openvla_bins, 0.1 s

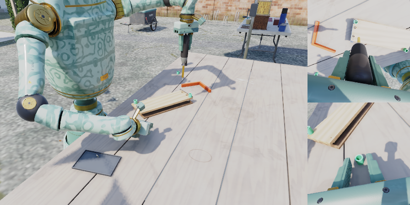R -31 94 957, 39 3 92, 90 21 -38, 31. L 151 -267 1081, -1 88 48, -87 23 -43, 36. Base. Camera 577, 0 -88 -48

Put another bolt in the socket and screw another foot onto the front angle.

129 129 131 128 128 128 71 128 128 128 128 128 128 58 128 128 128
